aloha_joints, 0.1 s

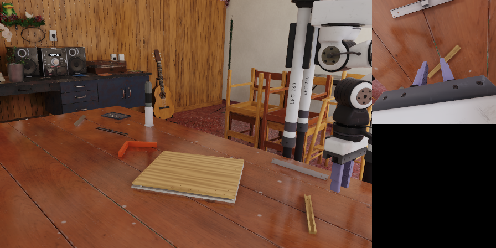R joints -72 96 104 124 -87 -75 -118, 627 82 104, 0 0 -100, 92 -40 0, 30. Torso joints 674. Base. Camera 1407 109 439, -83 -49 -27, -52 86 2
[-1.253, 1.683, 1.824, 2.163, -1.523, -1.302, -2.060, 0.27, 0.674, 0.000, 0.000, 0.000]

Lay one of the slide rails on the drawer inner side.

[-1.253, 1.682, 1.824, 2.162, -1.523, -1.302, -2.060, 0.27, 0.674, 0.015, 0.033, -0.003]
